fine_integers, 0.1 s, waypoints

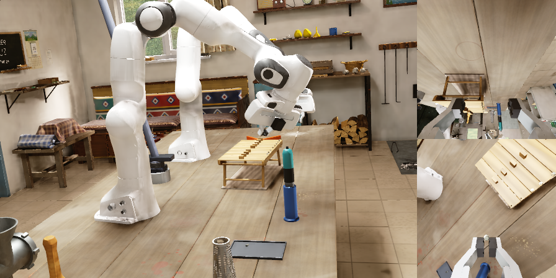R 482 -195 232, -54 16 -83, 67 68 -30, 6. L 531 337 164, -5 -42 -91, 99 -11 0, 60. Camera 720 -1784 579, -26 94 -22, 97 24 -9
48217,-19467,23162,-10599,-23164,1063,614,53097,33700,16437,20991,18801,-4592,6015

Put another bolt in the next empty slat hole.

48491,-16111,20665,-7495,-24345,547,49,53091,33743,16432,20984,18794,-4598,6015
